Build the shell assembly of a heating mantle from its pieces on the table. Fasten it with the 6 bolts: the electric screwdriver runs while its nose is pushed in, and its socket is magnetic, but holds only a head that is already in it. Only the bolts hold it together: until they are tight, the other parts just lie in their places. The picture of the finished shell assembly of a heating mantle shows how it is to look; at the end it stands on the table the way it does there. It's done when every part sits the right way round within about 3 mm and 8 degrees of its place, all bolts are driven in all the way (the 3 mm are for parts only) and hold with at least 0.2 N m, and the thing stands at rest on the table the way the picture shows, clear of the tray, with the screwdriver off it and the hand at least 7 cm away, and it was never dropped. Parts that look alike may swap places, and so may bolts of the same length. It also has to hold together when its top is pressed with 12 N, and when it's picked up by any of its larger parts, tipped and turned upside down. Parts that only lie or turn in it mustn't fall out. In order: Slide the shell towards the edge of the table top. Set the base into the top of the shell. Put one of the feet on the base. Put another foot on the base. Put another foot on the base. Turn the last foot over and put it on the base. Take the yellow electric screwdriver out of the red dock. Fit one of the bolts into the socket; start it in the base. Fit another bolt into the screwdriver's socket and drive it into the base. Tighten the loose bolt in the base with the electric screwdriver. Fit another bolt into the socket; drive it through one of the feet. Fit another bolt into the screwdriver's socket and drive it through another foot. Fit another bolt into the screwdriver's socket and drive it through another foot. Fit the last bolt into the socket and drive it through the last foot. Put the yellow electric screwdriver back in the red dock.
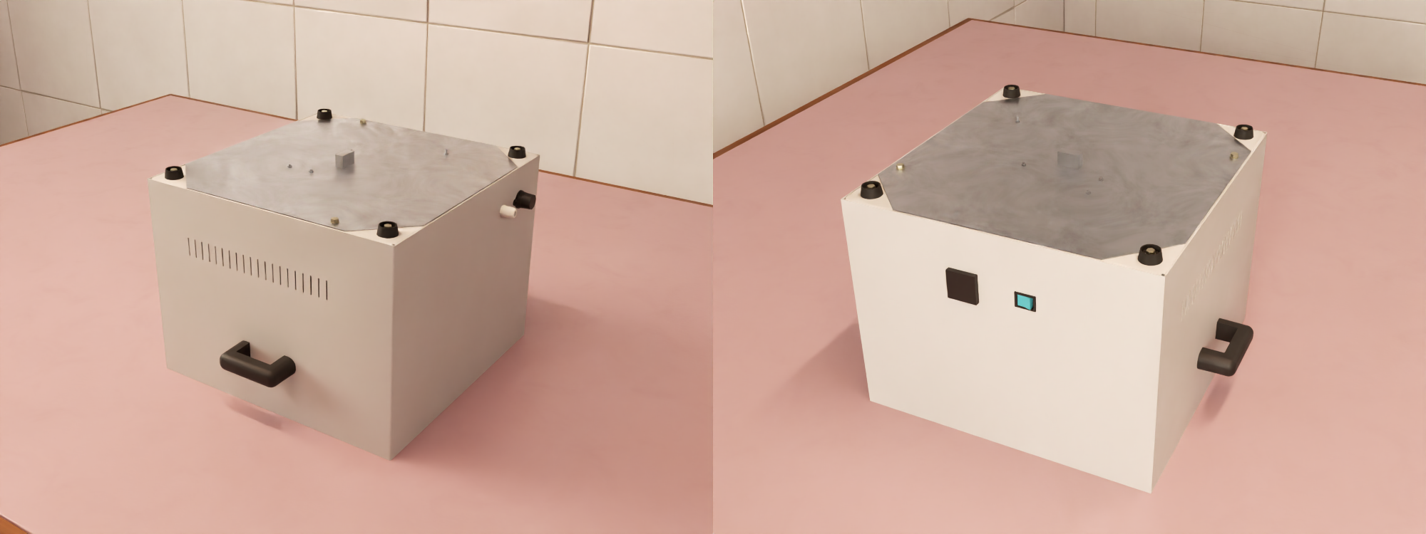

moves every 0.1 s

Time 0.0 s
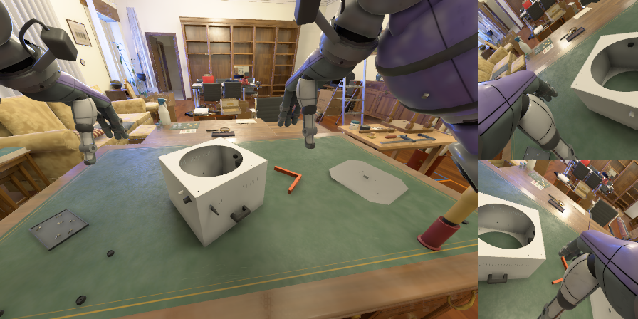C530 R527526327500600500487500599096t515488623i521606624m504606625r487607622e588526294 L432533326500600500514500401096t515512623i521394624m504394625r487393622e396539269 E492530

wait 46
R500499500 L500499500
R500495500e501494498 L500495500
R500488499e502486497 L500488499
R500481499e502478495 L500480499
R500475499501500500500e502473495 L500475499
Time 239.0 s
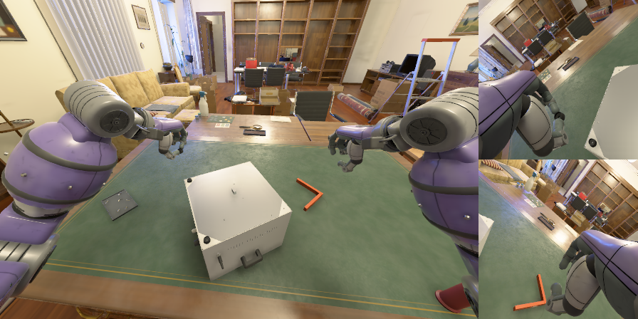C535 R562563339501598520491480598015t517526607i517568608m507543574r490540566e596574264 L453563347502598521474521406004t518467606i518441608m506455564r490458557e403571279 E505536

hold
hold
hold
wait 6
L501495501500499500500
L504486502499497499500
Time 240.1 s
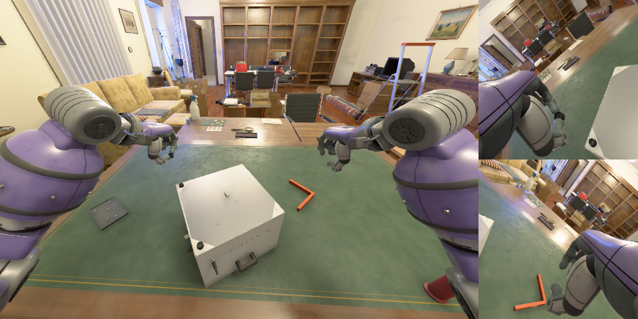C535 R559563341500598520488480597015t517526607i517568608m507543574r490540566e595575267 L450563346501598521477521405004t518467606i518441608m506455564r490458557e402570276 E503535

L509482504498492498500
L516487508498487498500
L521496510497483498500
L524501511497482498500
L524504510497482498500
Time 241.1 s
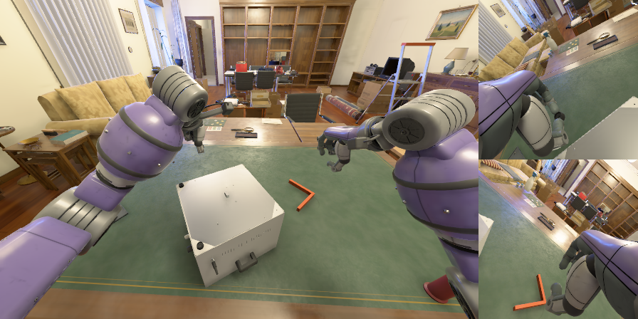C535 R559563341501598520488480597015t517526607i517568608m507543574r490540566e595574267 L471562355500599511534510407004t518467606i518441608m506455564r490458557e428561296 E503535

L526511511497482498500e512465515
L525512511497482498500e519468513
L526513511497482499500e526474512
L526515512497482499500e533481510
L527516512497482499500e538484508
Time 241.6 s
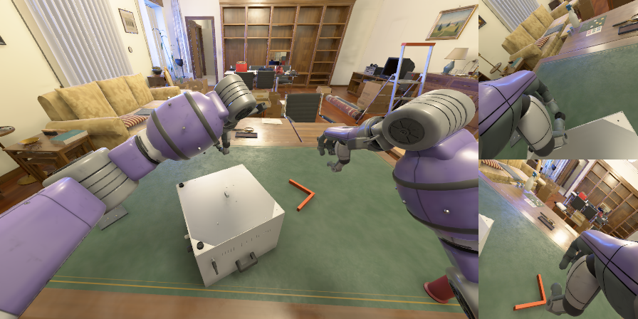C535 R559563341501598520488480597015t517526607i517568608m507543574r490540566e595575267 L485569361499600505564505423004t518467606i518442608m506455564r490458557e440546303 E503535

L528517512498483499500e541484505
L527522511498483499500e543487502
L525526511498484499500
L518529508498488499500
L509529504
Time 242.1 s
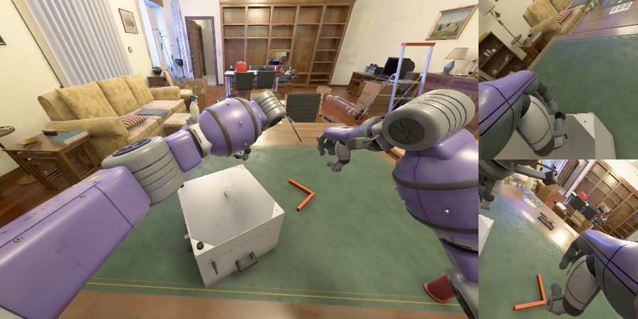C535 R559563341501598520488480597015t517526607i517568608m507543574r490540566e595575267 L498581367500600500583500444004t518467606i518442608m506455564r490458557e462542304 E503535

L503522501t499498498
L500511500501500500500
hold
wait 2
L500500500
Lt500498499
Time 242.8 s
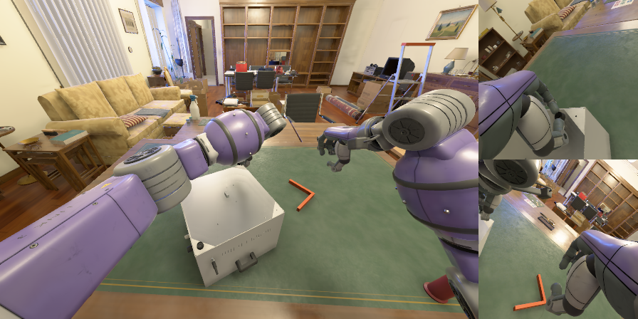C535 R559563341500598520488480597015t517526607i517568608m507543574r490540566e595575267 L499587367500600501584501445003t518467606i518441608m506455564r490458557e464545303 E503535

hold
hold
hold
hold
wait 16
L501501501e501496501
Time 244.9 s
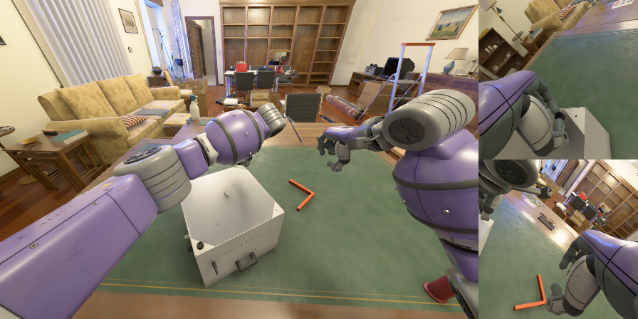C535 R559563341500598520488480597015t517526607i517568608m507543574r490540566e595575267 L499587367500600500584501445003t518467606i518442608m506455564r490458557e464545303 E503535

L502505505
L503509509e511492499
L503511510
L502511508e512495498
L501512505
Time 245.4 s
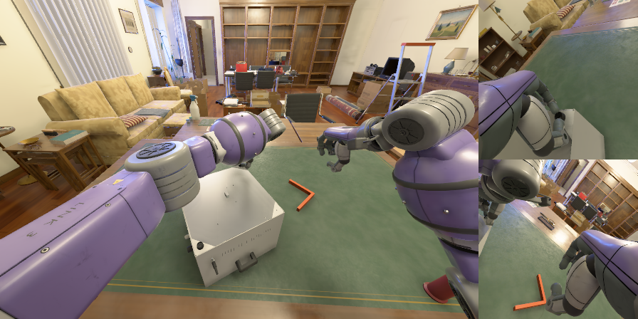C535 R559564341500598520488480597015t517526607i517568608m507543574r490540566e595575267 L500592371499600500584501445003t518467606i518442608m506455564r490458557e469543302 E503535

L501508503
hold
L500501500
hold
hold
hold
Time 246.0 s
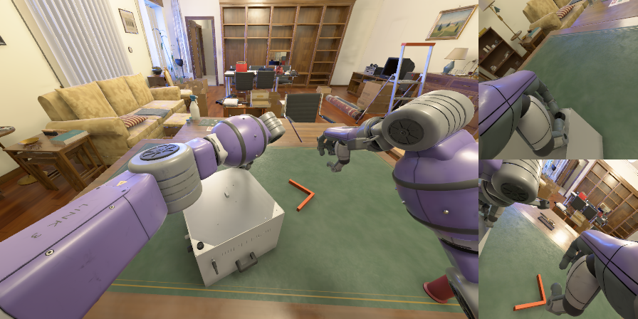C535 R559564341500598520488480597015t517526607i517568608m507543574r490540566e595575267 L500594372500600501584501445003t518467606i518442608m506455564r490458557e470543302 E503535

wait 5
L500501500
hold
L500501500
L500501500
hold
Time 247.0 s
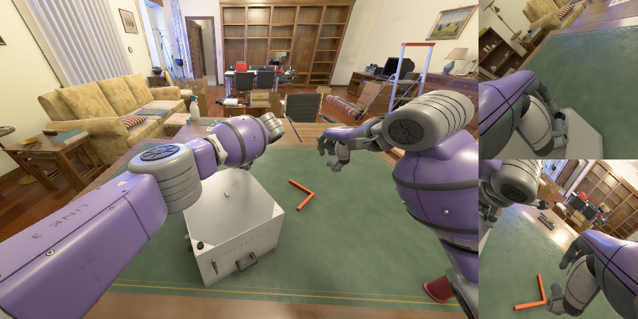C535 R559564341500598520488480597015t517526607i517568608m507543574r490540566e595575267 L500594372500600501584501445003t518467606i518442608m506455564r490458557e470543302 E503535

L500501500
L500501500
hold
hold
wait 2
Le503512498
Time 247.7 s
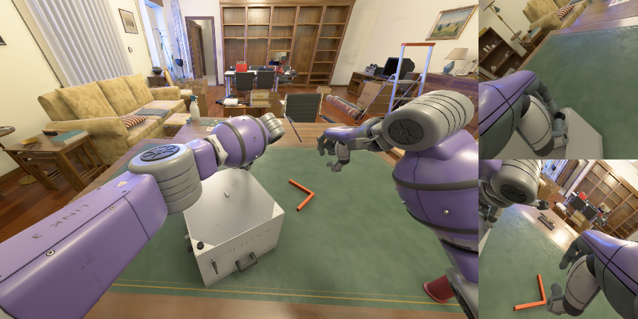C535 R559564341500598520488480597015t517526607i517568608m507543574r490540566e595575267 L500594372500600501584501445004t518467606i518442608m506455564r490458557e470544302 E503535

hold
hold
Li501503499
Lt500499500i500501500
Lt500501500i500499500
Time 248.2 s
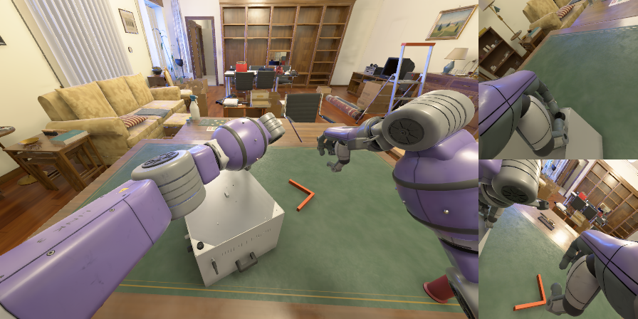C535 R559564341500598520488480597015t517526607i517568608m507543574r490540566e595575267 L500594372500600501584501445004t518467606i519442608m506455564r490458557e471546301 E503535

Lt500502500
Lt500502500i500498500
Lt500503500i500497500
Lt500505500i499493500m500500502r500501501
Lt500507501i499493500m500501505r500501505
Lt499505500m500501507
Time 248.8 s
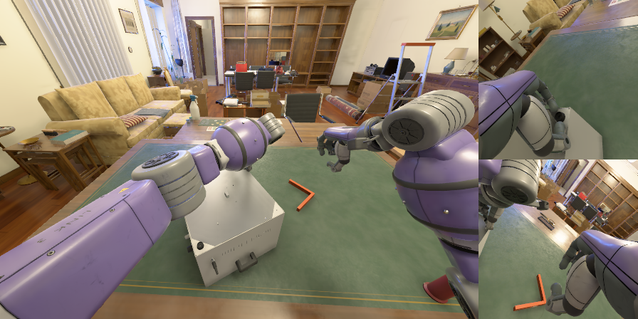C535 R559564341500598520488480597015t517526607i517568608m507543574r490540566e595575267 L500594372500600501584501445013t518473606i518435608m506456566r490459559e471547301 E503535

Lm500501507r500501506
Li500499500m500500505r500501504
Lr500501503
Lr500500502
Lt500499500m500500501
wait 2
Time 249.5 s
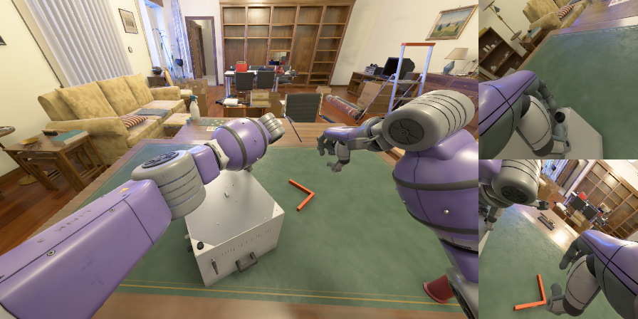C535 R559564341500598520488480597015t517526607i517568608m507543574r490540566e595575267 L500594372500600501584501445015t517474606i517432608m506456574r490460566e471547301 E503535

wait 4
L500498500
L500496500
L500492499
L499490498e495492503
L497489496
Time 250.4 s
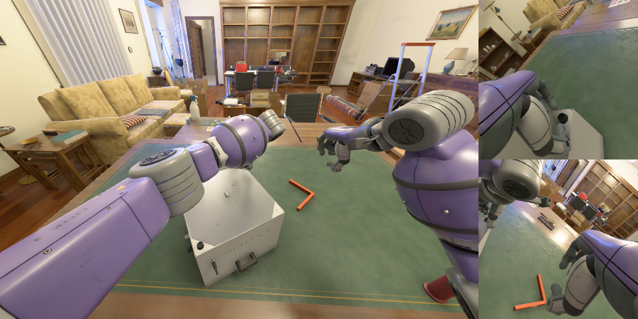C535 R559564341500598520488480597015t517526607i517568608m507543574r490540566e595575267 L500592371500600501584501445015t517474606i517432608m506456574r490460566e469545302 E503535

L496489493e486490505
L497490492
L496491492
hold
L499499498
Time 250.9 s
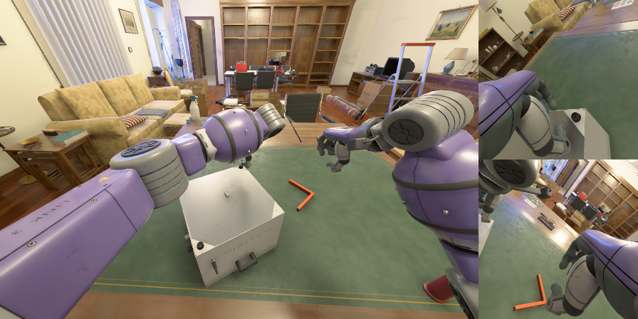C535 R559564341500598520488480597015t517526607i517568608m507543574r490540566e595575267 L499587368500600501584501445015t517474606i517432608m506456574r490460566e463542304 E503535

hold
hold
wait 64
B498498500
B496492500
B492485500
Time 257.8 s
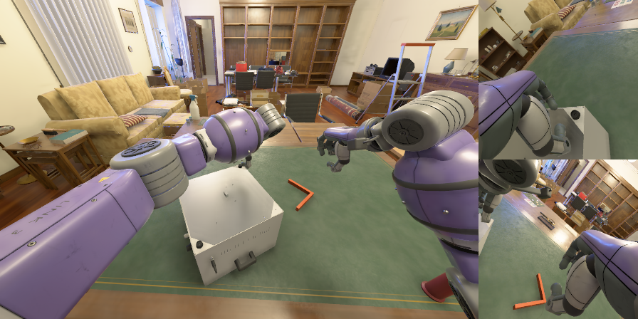C535 R559564341501598520488480597015t517526607i517568608m507543574r490540566e595575267 L499587368500600500584500445015t517474606i517432608m506456574r490460566e463542304 E503535

B489479500
B486474500
B483469500
B482467500
B481465500
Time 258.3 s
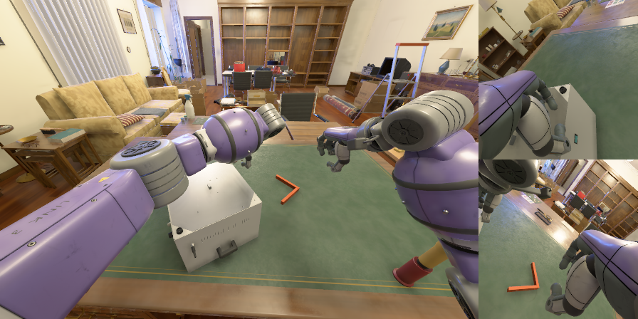C535 R559564341500598520488480597015t517526607i517568608m507543574r490540566e593575268 L499587368500600501584501445015t517474606i517432608m506456574r490460566e461542305 E503535

B481464500
B481465500
B483468500
B485472500
B487477500
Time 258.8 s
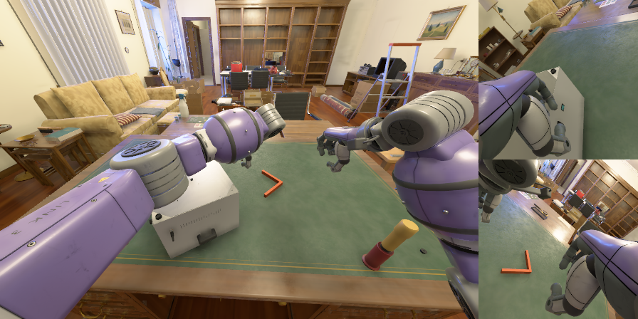C535 R558564341500598520488480597015t517526607i517568608m507543574r490540566e593575268 L499587368499600501584501445015t517474606i517432608m506456574r490460566e462542305 E503535

B490482500
B493488500
hold
hold
hold
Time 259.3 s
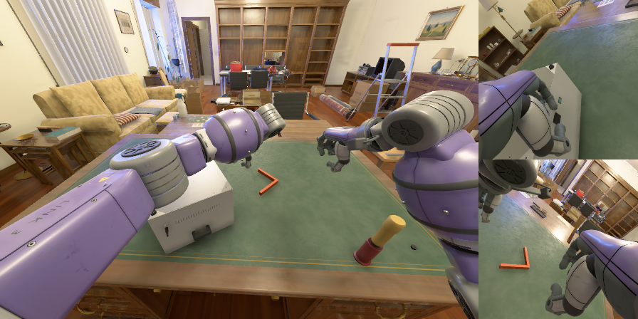C535 R559564341500598520488480597015t517526607i517568608m507543574r490540566e595575267 L499587368500600501584501445015t517474606i517432608m506456574r490460566e463542303 E503535

hold
hold
hold
hold
hold
hold
